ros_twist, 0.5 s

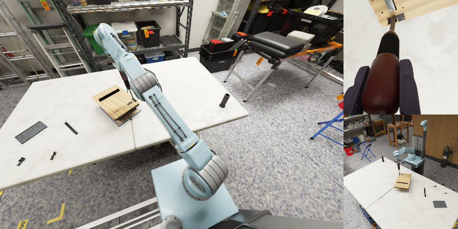R 680 228 289, -8 -5 -100, 93 37 -9, 34. Base. Camera 12 159 674, 59 -21 -78, -34 -94 0

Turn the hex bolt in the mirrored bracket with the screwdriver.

twist: {linear: {x: -0.002, y: -0.027, z: 0.003}, angular: {x: -0.14, y: -0.10, z: -1.73}}
gripper: {position: 0.025}
cmd_vel: {linear: {x: 0.000, y: 0.000}, angular: {z: 0.000}}
